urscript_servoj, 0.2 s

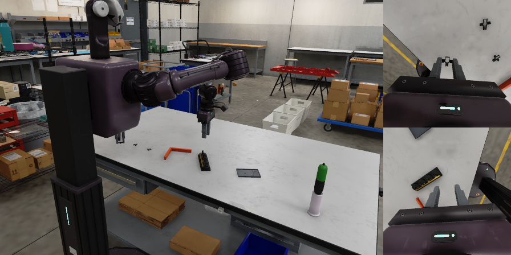R joints 120 54 -126 116 -72 11 48, 429 -252 222, 0 0 -100, -98 -17 0, 36. L joints 89 64 -119 116 -62 -13 9, 369 278 72, 0 0 -100, 77 -64 0, 25. Torso joints 760. Base. Camera -655 -864 719, 79 51 -35, 55 -84 2
servoj([2.1028, 0.9417, -2.2073, 2.0262, -1.2619, 0.1905, 0.8424]) # right
rq_move(172) # right
servoj([1.5558, 1.1101, -2.0845, 2.0173, -1.0863, -0.2279, 0.1551]) # left
rq_move(198) # left
set_torso([0.760])
set_base([0.000, 0.000, 0.0000])

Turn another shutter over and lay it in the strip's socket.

servoj([2.0956, 0.9636, -2.1991, 2.0362, -1.2371, 0.1960, 0.8266]) # right
rq_move(179) # right
servoj([1.5539, 1.1256, -2.0735, 2.0206, -1.0760, -0.2025, 0.1707]) # left
rq_move(225) # left
